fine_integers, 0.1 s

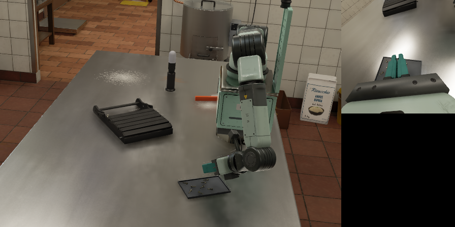R 117 395 63, 63 -54 -55, -70 -70 -12, 6. Camera 143 1740 874, 7 -90 -42, -99 -11 6
11664,39527,6300,23276,-10547,13191,628

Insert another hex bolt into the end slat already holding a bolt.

15988,38859,8509,22013,-14475,12747,494
